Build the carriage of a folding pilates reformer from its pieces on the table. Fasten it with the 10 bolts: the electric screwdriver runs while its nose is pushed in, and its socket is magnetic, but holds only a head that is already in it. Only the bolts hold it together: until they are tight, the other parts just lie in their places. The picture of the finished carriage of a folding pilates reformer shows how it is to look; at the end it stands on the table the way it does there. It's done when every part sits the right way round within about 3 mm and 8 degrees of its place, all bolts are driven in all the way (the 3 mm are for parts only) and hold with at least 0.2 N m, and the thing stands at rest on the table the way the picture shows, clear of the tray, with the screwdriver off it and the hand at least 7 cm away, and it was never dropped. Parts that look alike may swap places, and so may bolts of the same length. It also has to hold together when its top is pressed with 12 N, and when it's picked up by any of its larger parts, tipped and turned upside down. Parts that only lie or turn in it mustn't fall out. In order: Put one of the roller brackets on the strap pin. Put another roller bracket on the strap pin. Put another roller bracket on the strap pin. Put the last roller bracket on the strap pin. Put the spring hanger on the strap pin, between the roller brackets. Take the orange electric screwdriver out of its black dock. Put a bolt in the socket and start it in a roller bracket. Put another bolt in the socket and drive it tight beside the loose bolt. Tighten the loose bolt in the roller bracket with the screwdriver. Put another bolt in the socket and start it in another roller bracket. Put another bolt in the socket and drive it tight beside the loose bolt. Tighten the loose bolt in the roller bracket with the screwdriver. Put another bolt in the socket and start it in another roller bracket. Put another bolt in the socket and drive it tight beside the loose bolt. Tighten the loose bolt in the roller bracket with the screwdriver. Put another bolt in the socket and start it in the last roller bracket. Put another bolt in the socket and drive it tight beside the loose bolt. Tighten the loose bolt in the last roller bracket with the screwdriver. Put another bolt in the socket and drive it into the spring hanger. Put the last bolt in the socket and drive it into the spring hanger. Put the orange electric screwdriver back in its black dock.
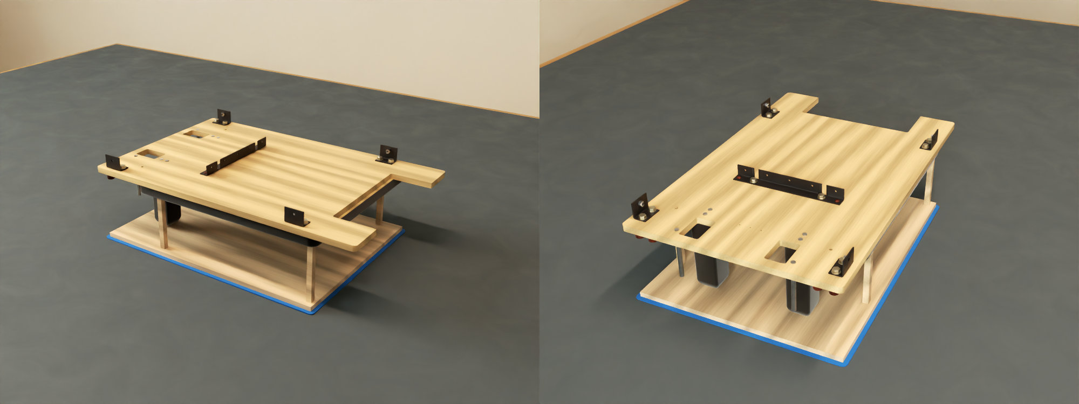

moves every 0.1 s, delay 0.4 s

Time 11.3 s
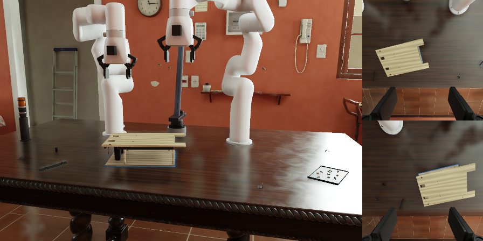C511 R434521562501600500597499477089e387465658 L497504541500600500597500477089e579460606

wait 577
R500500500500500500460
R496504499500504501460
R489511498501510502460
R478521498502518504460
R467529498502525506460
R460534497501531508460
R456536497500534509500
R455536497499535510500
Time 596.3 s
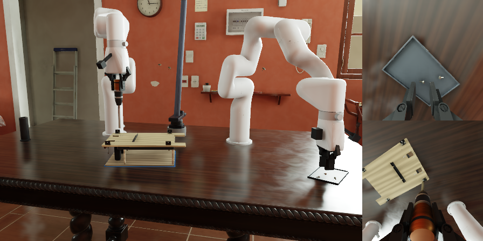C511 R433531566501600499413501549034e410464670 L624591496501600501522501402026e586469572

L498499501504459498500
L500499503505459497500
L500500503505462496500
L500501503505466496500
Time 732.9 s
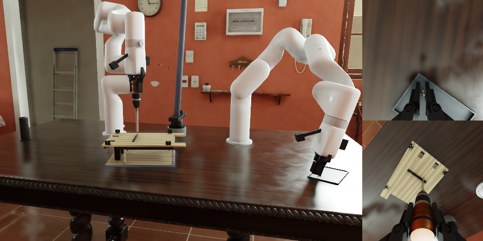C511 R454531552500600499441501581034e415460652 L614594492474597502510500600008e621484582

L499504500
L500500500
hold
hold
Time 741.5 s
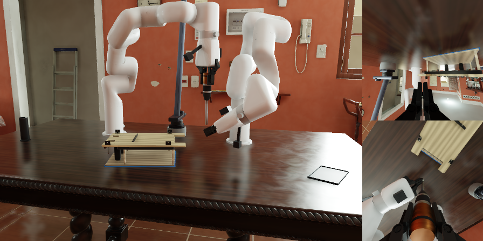C511 R525523549500600499445500584034e438475608 L526574545428550548445500417002e583463586

hold
hold
hold
hold
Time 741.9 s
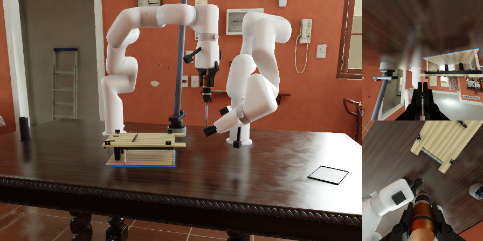C511 R524525549500600500446500584034e437474608 L526574545428550548445500417002e583463586

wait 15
R499499500
R498501499
R497502499
R496502498
R497501499
R498500499 L500499500
hold
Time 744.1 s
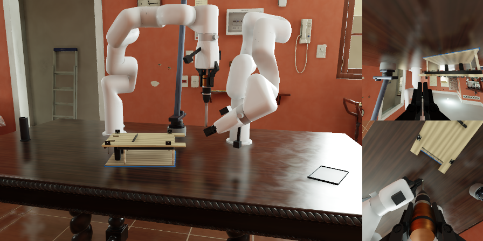C511 R524525549500600500446500584034e437474608 L526574545428550548445500417002e583463586

hold
hold
hold
hold
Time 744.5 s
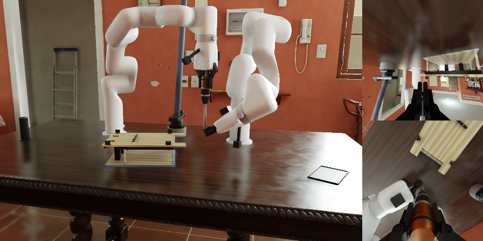C511 R523526548500600500446500584034e436473608 L526573545428550548445500417002e583463586

R501500499
hold
hold
R500500500
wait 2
R500500500 L500501500
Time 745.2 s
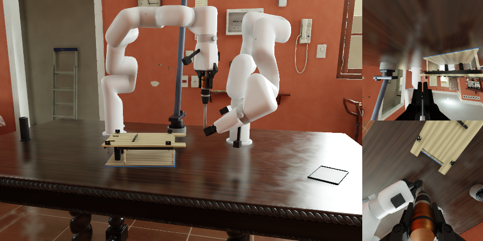C511 R523526548500600500446500584034e436474608 L526573545428550548445500417002e583463586

R500501500
hold
R500501500
hold
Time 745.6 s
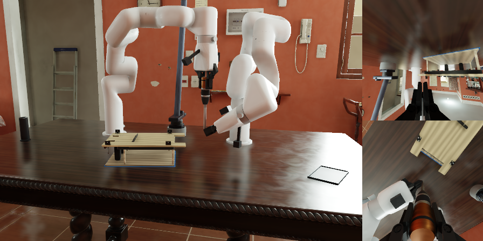C511 R523527548500600500446500584034e436474608 L526573545428550548445500417002e583463586

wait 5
Re503497507
hold
R500500501499501500500
L500499500500500500514
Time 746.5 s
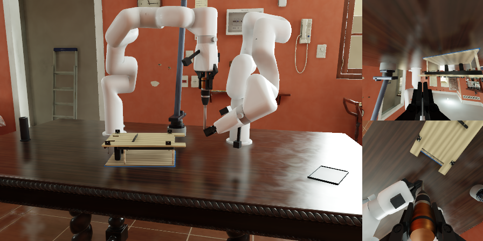C511 R523527548500600500446500584034e436474608 L526574545428551548445500417002e583463586

hold
L500499500500500500508
hold
hold
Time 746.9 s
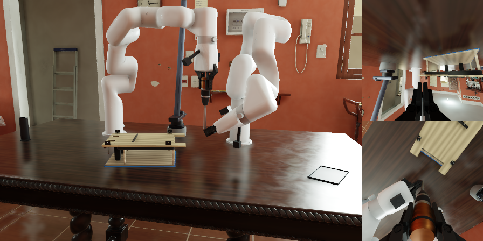C511 R523527548500600499446500584034e437473610 L526574545428551548445500417002e583463586

hold
hold
hold
hold
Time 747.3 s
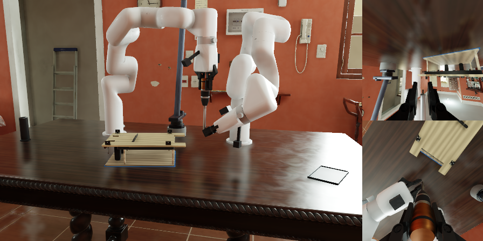C511 R523528548499600499446500584034e437473610 L526573545428551548445500417017e583463586

hold
hold
hold
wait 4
R499494500 L504498497
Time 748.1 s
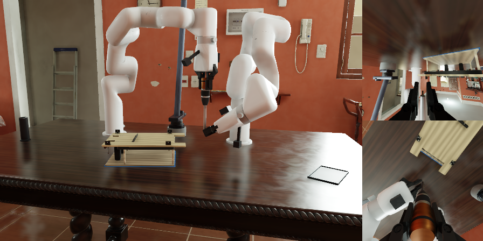C511 R523528548500600499446501584034e437473610 L526573545428551548445500417014e583463586

R498486500 L510494493500500500526
R491482499 L515489490498501500500
R481487498 L516486490494503499500
R469495493 L515483490488506497500
R461500490 L513481491483509496500
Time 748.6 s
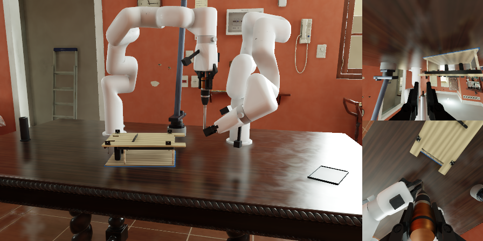C511 R523525548500600499446501584034e437473610 L528572544428551548445500417014e583463586

R453502489 L513478492478513494500
R449502489 L514476492476516493500
R446503490 L514472489474519491500
R444503488 L515472489474520490500
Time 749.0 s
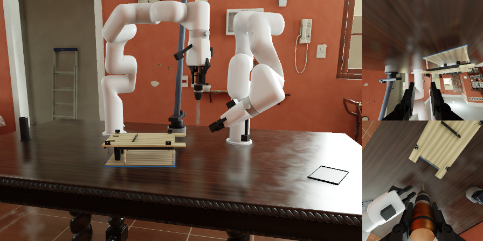C511 R511522546500600499446501584034e430468615 L534565539434561544438489422038e566460594

R445502488 L514472489476522489500
R444502488 L515472489478523489500
R447501489 L516472490480523488500e481515526
R451501490 L515471490481524486500
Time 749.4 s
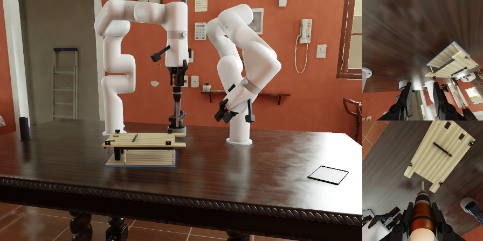C511 R489524542500600499446501584034e421463625 L540555535452582532419473448040e541466610

R458501492 L514473491484523486500
R463501494 L513475492487521487500
R470504495 L511479493489518488500
R479510496 L509484494492515489500e493509511
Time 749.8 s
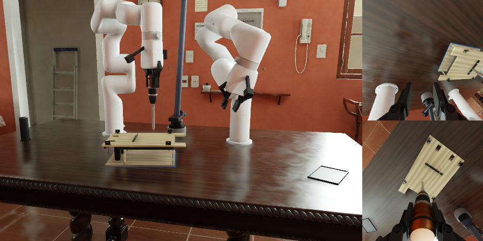C511 R467525538500600499446501584034e417461632 L546543531476596516403478487040e533472623

R490513498 L507489495495511492500
R495512498 L504493497497507495500
R500507499 L502495499498504497500
hold
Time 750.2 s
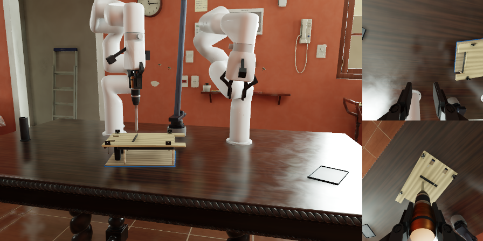C511 R454527536500600499446501584034e415460635 L551534528495600503401494516040e531476629

hold
R500499500
hold
hold
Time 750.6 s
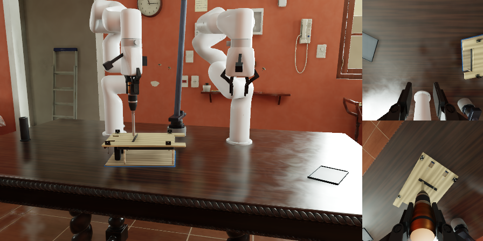C511 R453531535500600499446501584034e415460635 L552531527500600500403500523040e530477631

hold
hold
hold
hold
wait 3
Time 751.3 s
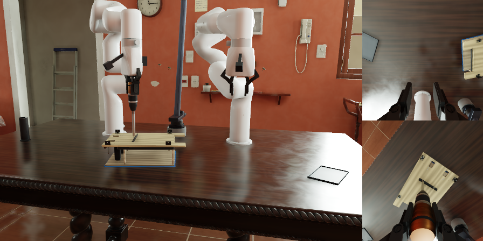C511 R453531535500600499446501584034e415460635 L552531527500600500403500523040e530477631

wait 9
R499500498
R498501498
R497504498
R498505499
R499504500
hold
hold
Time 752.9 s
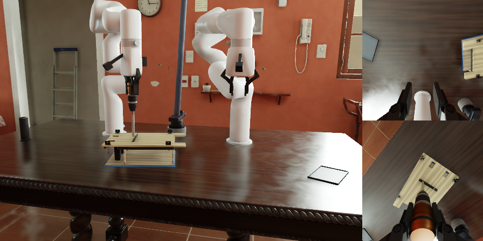C511 R452532534500600499446501584034e415460634 L552531527500600500403500523040e530477631

hold
hold
R501499500
R502498500
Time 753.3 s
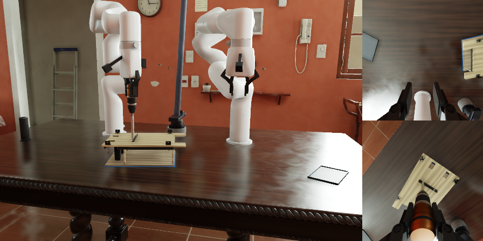C511 R452533534500600499446501584034e415460634 L552531527500600500403500523040e530477631

hold
hold
hold
hold
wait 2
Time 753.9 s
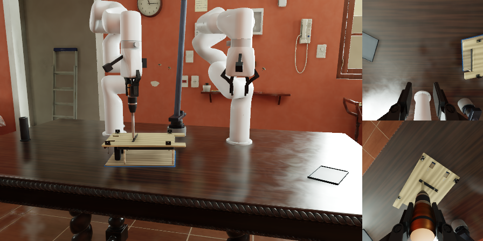C511 R453533534500600499446501584034e415460634 L552531527500600500403500523040e530477631

hold
R500500500
R500501500
hold
R500501500
hold
R500501501
hold
R500501500
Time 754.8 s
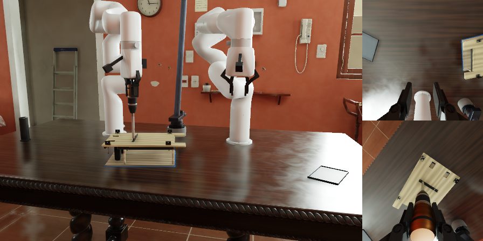C511 R453534534500600499446501584034e415460634 L552531527500600500403500523040e530477631

hold
R500501500
hold
R500500500
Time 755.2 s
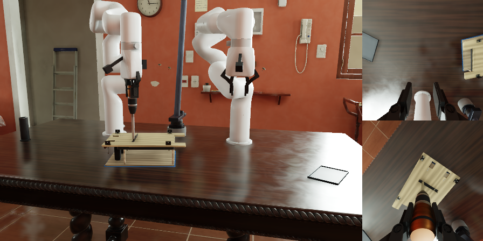C511 R453534535500600499446501584034e415460634 L552531527500600500403500523040e530477631

R500500500
R500501500
R500501500
R500501500
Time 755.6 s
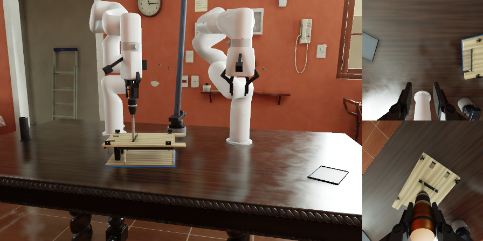C511 R453535535500600499446501584034e415460634 L552531527500600500403500523040e530477631

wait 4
R500502500
R500503500
R500504500
hold
R500504500
R500505500
hold
hold
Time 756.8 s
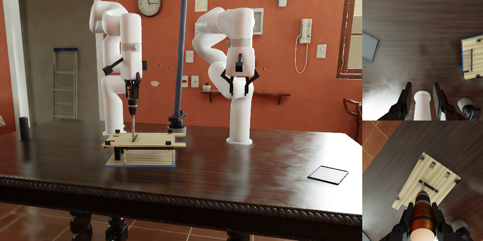C511 R453535534500600499446501584034e415460634 L552531527500600500403500523040e530477631

hold
R500505501
hold
hold
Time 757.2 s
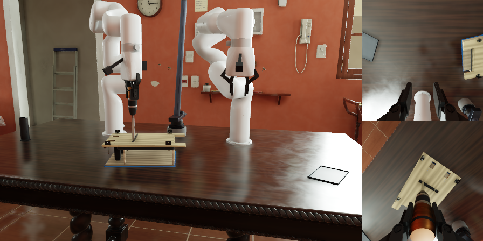C511 R453536534500600499446500584034e415460633 L552531527500600500403500523040e530477631

R500505500
hold
hold
hold
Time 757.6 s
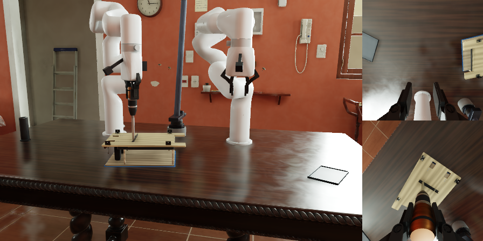C511 R453536535500600499446501584034e415460634 L552531527500600500403500523040e530477631

R499505501
hold
R499505500
R500505500
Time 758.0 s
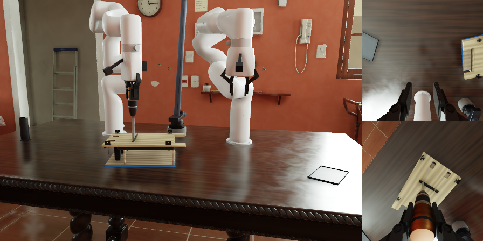C511 R453536534500600499446501584034e415460634 L552531527500600500403500523040e530477631

hold
R500505501
hold
hold
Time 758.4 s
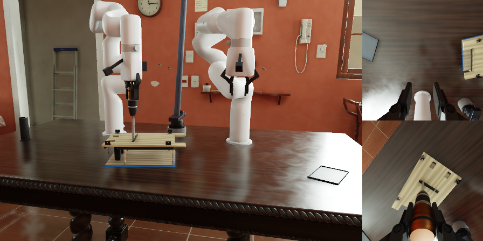C511 R453536534500600499446501584034e415460634 L552531527500600500403500523040e530477631

hold
R500505501
R500505500
hold
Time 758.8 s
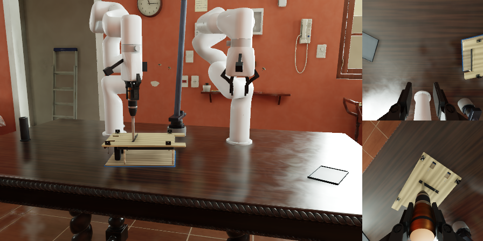C511 R453536534500600499446501584034e415460634 L552531527500600500403500523040e530477631

hold
R499506501
hold
hold
